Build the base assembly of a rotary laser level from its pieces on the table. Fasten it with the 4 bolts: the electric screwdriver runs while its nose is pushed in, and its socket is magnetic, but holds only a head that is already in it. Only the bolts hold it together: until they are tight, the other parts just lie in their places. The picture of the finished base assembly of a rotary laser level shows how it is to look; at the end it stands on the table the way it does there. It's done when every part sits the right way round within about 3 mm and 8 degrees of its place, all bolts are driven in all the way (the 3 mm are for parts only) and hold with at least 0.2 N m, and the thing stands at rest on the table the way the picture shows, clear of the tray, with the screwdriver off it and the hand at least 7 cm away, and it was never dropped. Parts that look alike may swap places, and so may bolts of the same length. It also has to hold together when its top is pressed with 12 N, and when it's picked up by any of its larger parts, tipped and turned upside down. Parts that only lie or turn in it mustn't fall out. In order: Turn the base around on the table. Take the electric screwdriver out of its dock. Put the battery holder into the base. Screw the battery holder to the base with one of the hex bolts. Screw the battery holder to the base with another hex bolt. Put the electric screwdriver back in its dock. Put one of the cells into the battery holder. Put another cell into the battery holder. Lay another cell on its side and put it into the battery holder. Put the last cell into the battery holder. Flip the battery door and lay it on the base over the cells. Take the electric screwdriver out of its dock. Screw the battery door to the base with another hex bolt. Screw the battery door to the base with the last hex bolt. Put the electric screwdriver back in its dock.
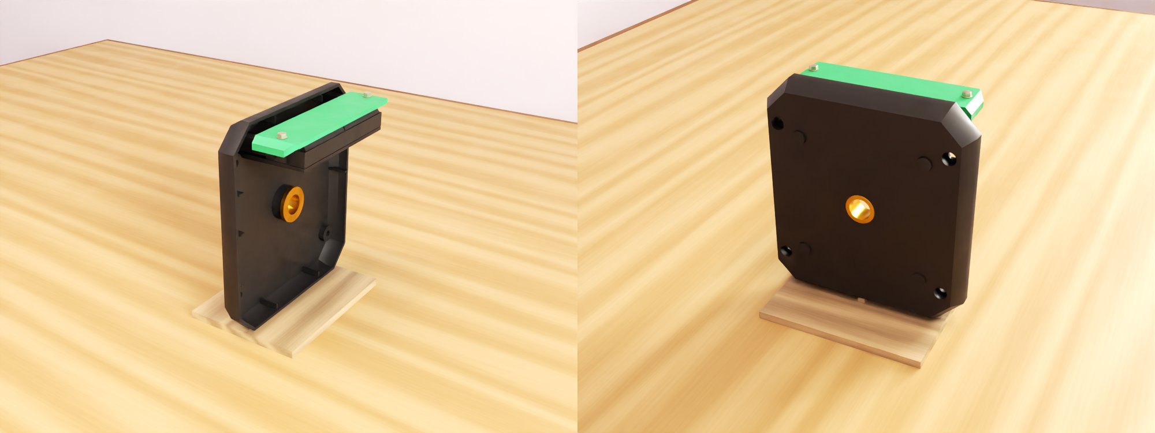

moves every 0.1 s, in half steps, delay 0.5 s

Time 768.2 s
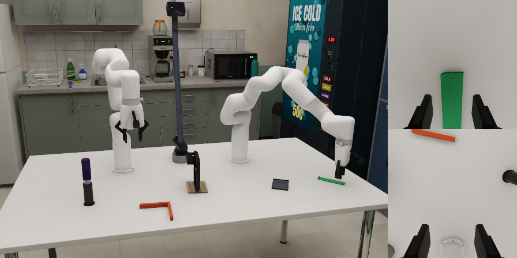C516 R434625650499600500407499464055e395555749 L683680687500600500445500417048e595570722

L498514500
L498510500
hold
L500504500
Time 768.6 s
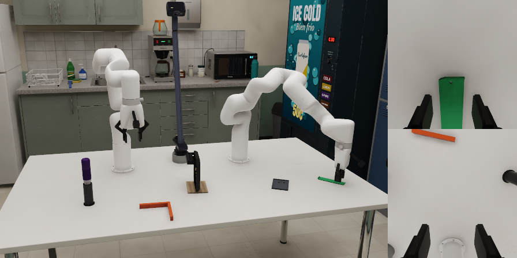C516 R434625650499600500407499464055e395555749 L683685687500600500445500417048e597573720

hold
L500504500
L502502500500500500476
hold
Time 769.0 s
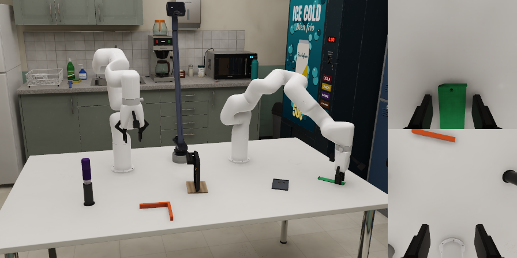C516 R434625650499600500407499464055e395555749 L683688687500600500444500417048e597574720

hold
hold
hold
L496504497498500500500
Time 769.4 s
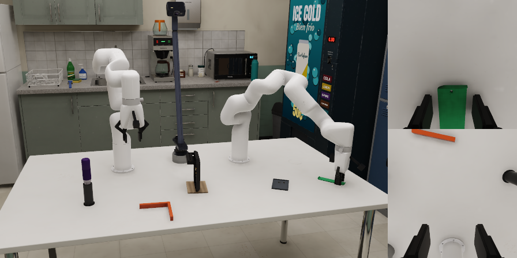C516 R434625650499600500407499464055e395555749 L683688687500600500444500417048e597574719

hold
L496504497500500500500
hold
L496504497500500500490
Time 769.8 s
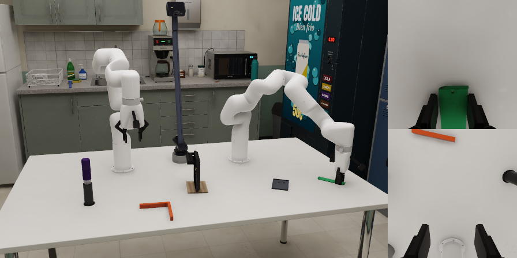C516 R434625650499600500407499464055e395555749 L683688688500600500445500417033e598574720

hold
hold
hold
hold
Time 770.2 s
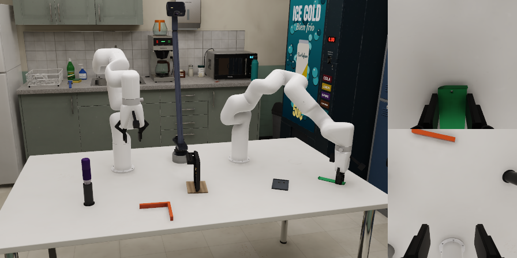C516 R434625650499600500407499464055e395555749 L683688688501600500445500417032e597574720

hold
hold
hold
hold
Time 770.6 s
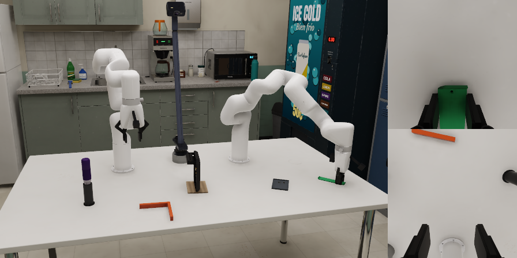C516 R434625650499600500407499464055e395555749 L683688688501600500445500417032e597574720

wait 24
R504496501501500496494 L495494497500500502500
R510486500502500492500 L491474496
R518482500503498484500 L478454496499504504500
R530490504505498475504 L453448492495510513500
R538500506509498467500 L423462487496514522500e474468525
R544500505508498463500 L410464480493516525500
R546502503508498461500 L403462476491516527500
R546500505508496461500 L402460482491516527500
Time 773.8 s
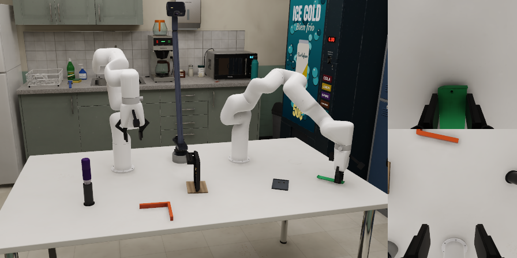C516 R436623650504600501407504464055e395555749 L681685687500600500444499417032e596573720

R544500505508496461500e478500487 L398462479491518527500
R546502505508498459500 L398460479489518526500
R546502505508498459500 L398462479488516528500
R546500505506498458500 L400460478486516528500
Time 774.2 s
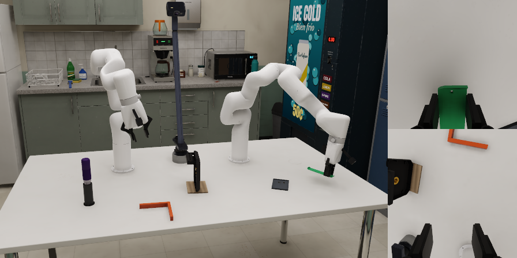C516 R445622651527596507411528463048e393555748 L665676683484599496437486424032e591565727

R546500503506498458500 L401460476487516526500
R545500501508498459500 L402462478485516525500
R543498500508498461500 L404466481485514525500
R544498503506498460500 L404464481485514525500
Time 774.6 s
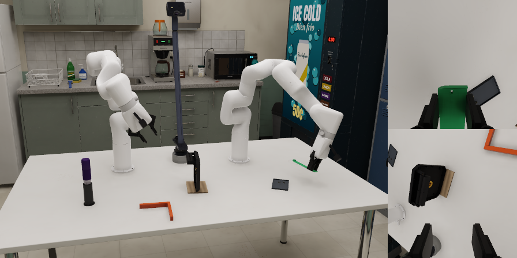C516 R455622652553584513424554464049e389555745 L643667679465593491432468434032e586559735

R544500505506500460500 L402460478483514525500
R544500505506500460500 L399460475483514525500
R544498505506500460500 L403460476483512525500
R544498507506498458500 L400460480481512525500
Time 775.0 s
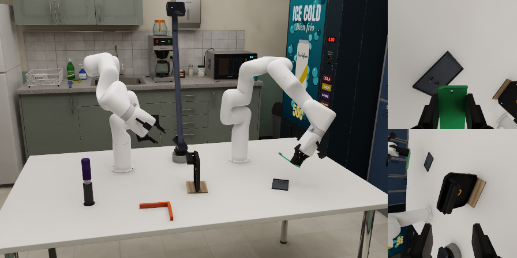C516 R465622653575563518444576466049e388554741 L621659674447584487433449446032e582556741

R542498504506500460500 L402460480481510525500
R540498502506500462500 L404462479481510525500
R544500505507500467500 L404464481479510524500
R553500509505500475500 L402460480479508524500
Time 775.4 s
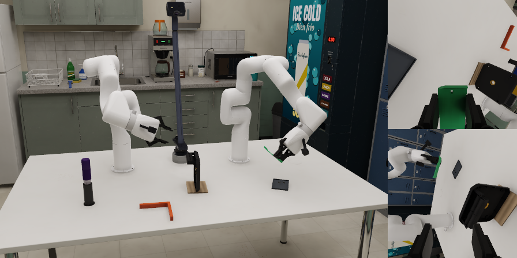C516 R476621654591535521472591470049e390552731 L597649669430569483440430463032e578553747

R555500511503500484500 L404458481479508524500
R551500512502500492500 L406458481479506522500
R535500509 L404460483479506524500
R517500506 L400458482477506524500
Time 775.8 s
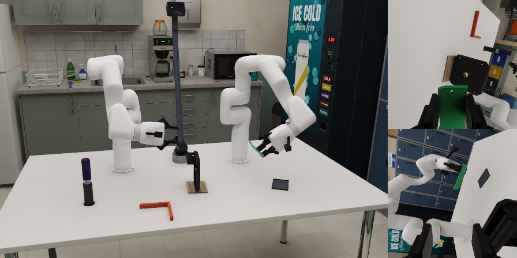C516 R486621654597508523498596474049e399551721 L575641664417553480451415479032e575552751

L402462482477504522500
L406462481477502522500
L408464481477502522500
L412464480479500522500
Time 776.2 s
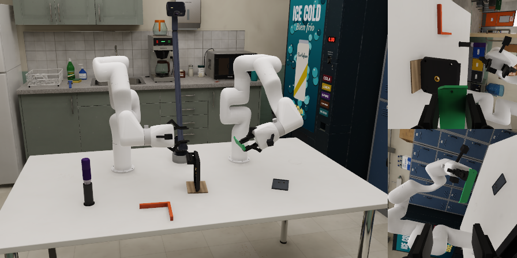C516 R495620657597501523505597475049e405551717 L556633661410537478464407494032e573551753

L418468481482500521500
L426476483485500515500
L436486485490500508500
L447494487497498505500
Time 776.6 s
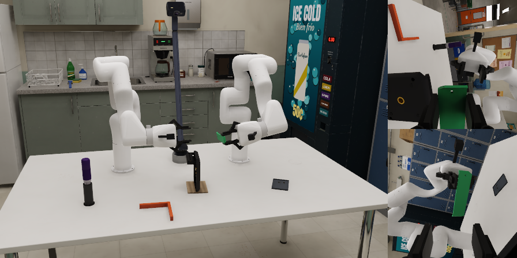C516 R496620657597501523505597475049e405551717 L532623656404515477482403514032e570551753

L465500491500498502500
hold
L496500497
hold
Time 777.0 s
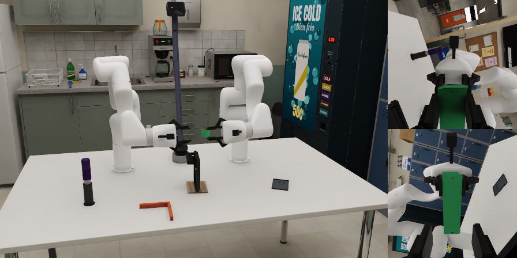C516 R496621657597501523505597475049e405551717 L517618653403502477493403524032e568551751

L500500500
hold
hold
hold
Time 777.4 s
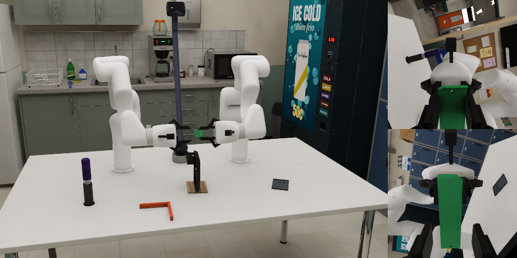C516 R496620657597501523505597475049e405551717 L511617651403500477494403525032e567552749

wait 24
R506498501
R524496505
R537496508
R535498507
R524500505
R513502505
hold
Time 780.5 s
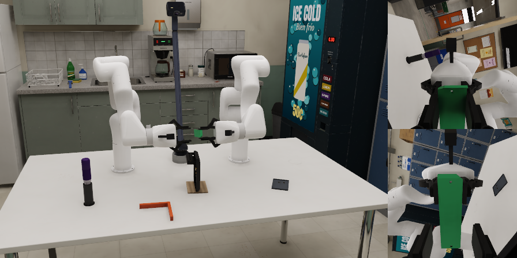C516 R497620657597501523505597475049e405551717 L511617651403500477494403525032e567552749

hold
R498500500500500500476
hold
hold
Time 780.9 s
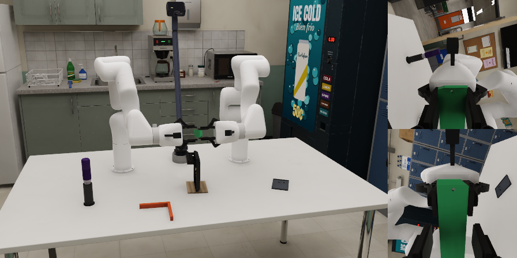C516 R504620658597501523505597475049e407551717 L511617651403500477494403525032e567552749

hold
hold
R500500500
hold
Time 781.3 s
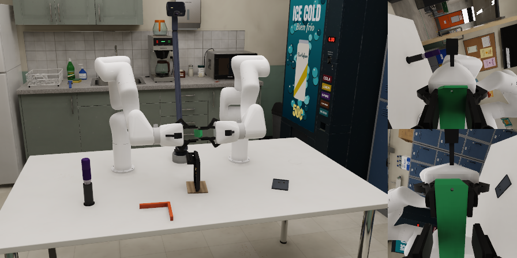C516 R504620658597501523505597475047e407551717 L511617651403500477494403525032e567552749

hold
hold
hold
R500500500500500500490
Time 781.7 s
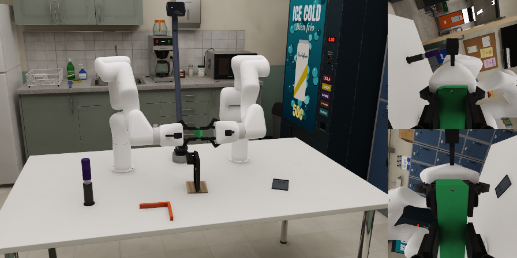C516 R504620658597501523505597475033e407551717 L511618651403500476494403525032e567552749

hold
hold
hold
hold
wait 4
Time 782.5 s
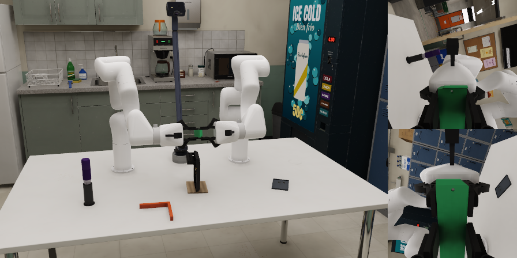C516 R504620658597501523505597475032e407551717 L511617651403500477494403525032e567552749

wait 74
L500500500500500500516
hold
hold
hold
hold
hold
L504500501
R498500500 L510500502
R494500499 L520500504
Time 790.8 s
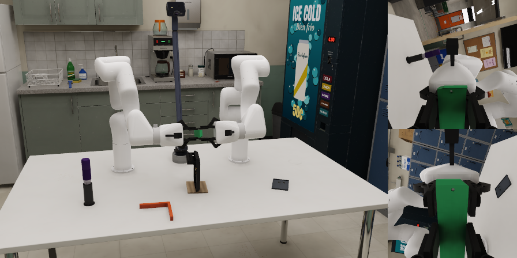C516 R504620658597501523505597475032e407551717 L511617651403500477494403525043e567552749

R491500496 L527500508
R489498496 L539500510
R486498497 L547500511
R486502499499500506500 L547492510504500499461
R491510504501500516500 L535474509513500498500
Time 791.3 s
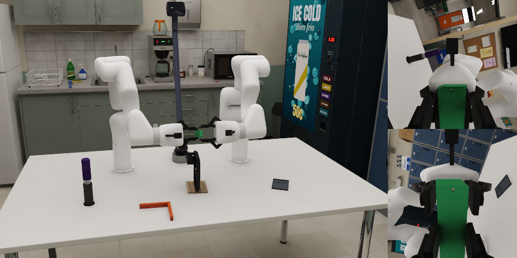C516 R504620658597501523505597475032e407551717 L512617651403500477494403525048e567552750

R496512509502502529500 L533476509526498495500
R500516512501502537500 L540504514543496490500
R498516512500504539500 L550530516551492488500
R497518514502504541500 L552538517556490487500
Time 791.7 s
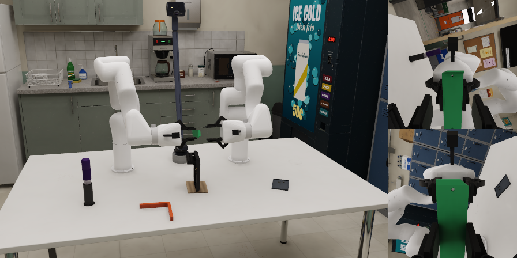C516 R501620658597501523505597475032e406551717 L520617653403500476493403525048e569551751

R497518514500506543500 L552538517556488487500
R497520514500506543500 L556540515556484487500
R496520511500508541500 L556538515554482486500
R496518511500508539500 L554538517551480488500
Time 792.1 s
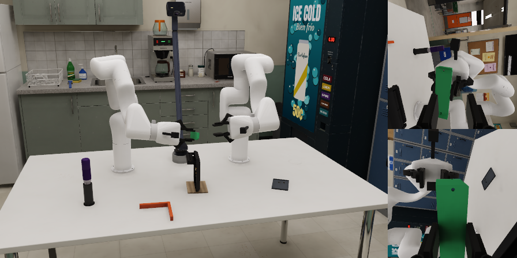C516 R500623659596518522487596476032e399550723 L528615656404509475489401505030e569550758

R498514512498508538500 L556538515551478488500
R496516511498510540500 L554538515549474488500
R496518511498510540500 L552536515547472487500
R495516513498510538500 L552540517549470488500
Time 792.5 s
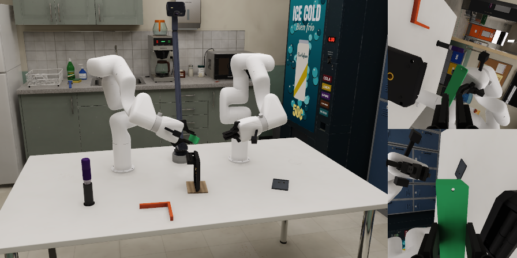C516 R499627662586547519457588478032e393551729 L540624659408529474482409463008e569550762

R496516511496512538500 L551542519547468487500
R496516511496512538500 L550540516544464486500
R496518511497510534500 L552538517544462486500
R496522509496508530500 L551536519541460488500
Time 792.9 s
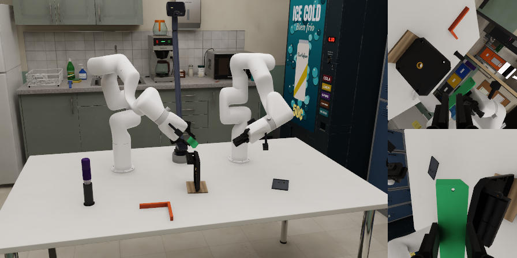C516 R498631665570570514432571482032e393552733 L552632663416547473485432428008e568550765

R496530507498506522500 L553536519537458487500
R499536506498504512500 L556538517537456487500
R498534502 L556538515535456487500
R500518502 L556538515533454488500
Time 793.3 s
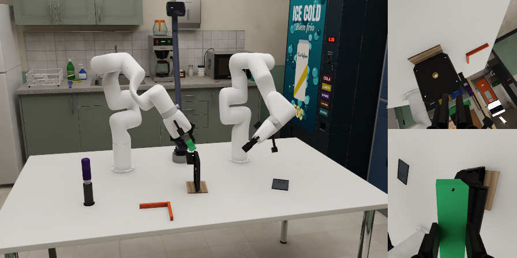C516 R497634667548587507414549487032e396551736 L564641667427563473501462407008e567550767

L556536515529450488500
L554538517527450487500
L556538517526448485500
L554538517523450486500
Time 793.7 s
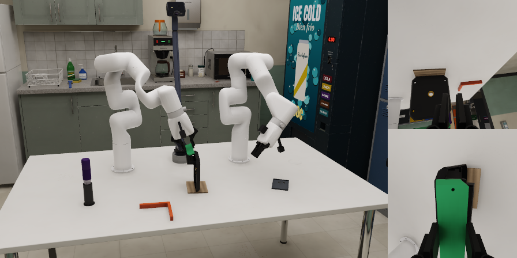C516 R496642669533594503406533490032e401551734 L577650671444578474533492406008e566550769

L554538517519448487500
L556536515517446487500
L556536517515446487500
L555536519511446486500
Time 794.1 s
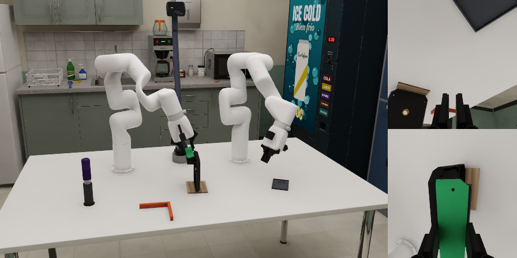C516 R496643669534594503406534490032e401551734 L588657674459587474562506422008e565550768

L547538518507452485500
L541542510505458487500
L526546503504470493500
L513546496
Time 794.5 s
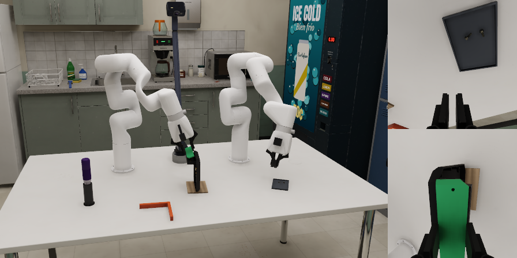C516 R496643669534594503406534490032e401551734 L602666678480595476590508458008e566550765

L503536495500496498500
L499516496
L498504498
hold
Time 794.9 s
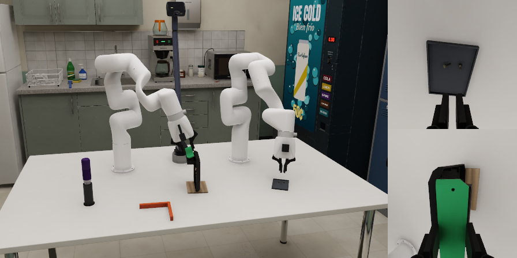C516 R496643669534594503406534490032e401551734 L611673681495597477599502489008e568550761

hold
hold
hold
hold
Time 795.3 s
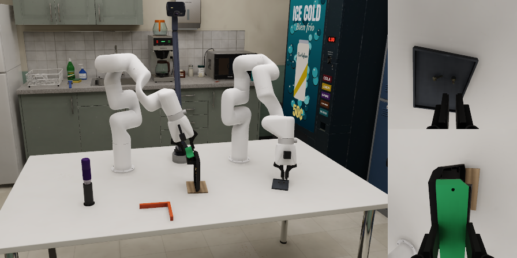C516 R496643669534594503406534490032e401551734 L613680680499597477600500495008e572551754

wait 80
R500502500
R500508500
R498514500502502500500
R498514500
R500512498500500500500
R500510498
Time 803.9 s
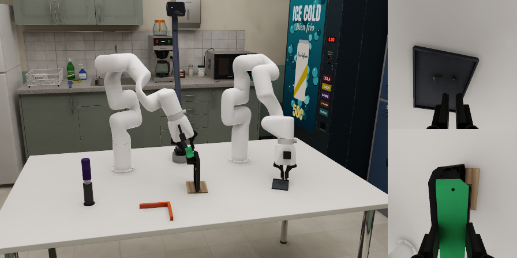C516 R496643669534594503406534490032e401551734 L613681680499597477600500495008e572551754

R500510500
R502508500
R502508502
R500504500
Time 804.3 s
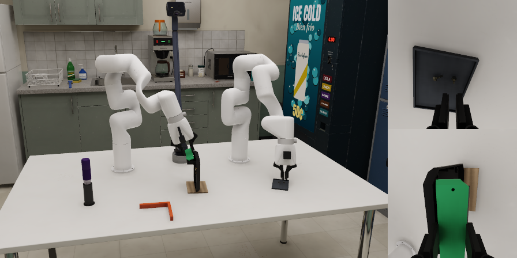C516 R496645669533594503406534491032e402551733 L613681680499597477600500495008e572551754

R498504500
R498504500
R500504500
hold
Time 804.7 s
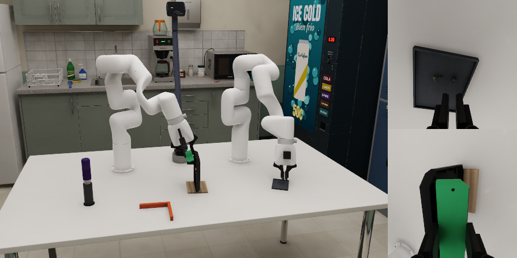C516 R496647669533594503406534491032e403550732 L613681680499597477600500495008e572551754

hold
hold
hold
hold
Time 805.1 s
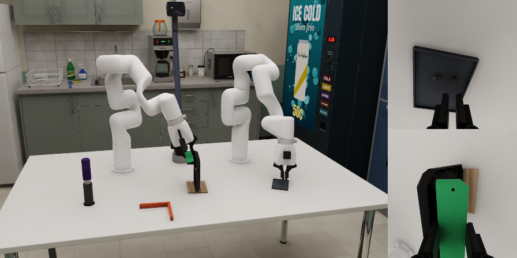C516 R496648669533594503406534491032e403550732 L613681680499597477600500495008e572551754

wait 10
R500500500500500500515
R500500500500500500506
hold
hold
R500500500
hold
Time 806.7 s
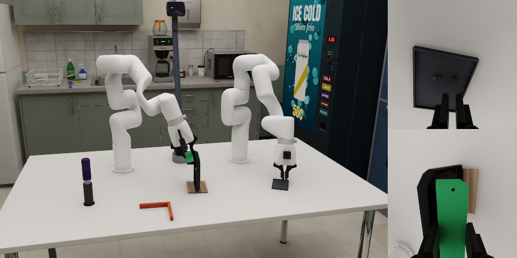C516 R496648669533594503406534491032e403550732 L613681680499597477600500495008e572551754

hold
R500498502
R500496502500500498500
R502496502
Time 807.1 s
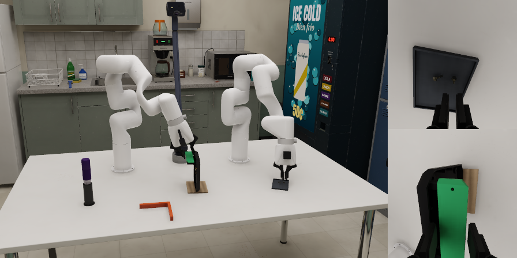C516 R496648669533594503406533491038e403550732 L613681680499597477600500495008e572551754

R504500501
R506500499
R504500499
R502498498
R502500500
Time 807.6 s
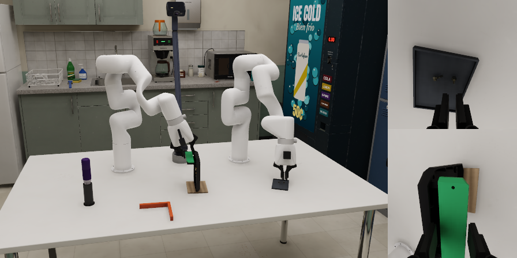C516 R496648669534594503406534491038e402550732 L613681680499597477600500495008e572551754

R502500500
hold
hold
hold
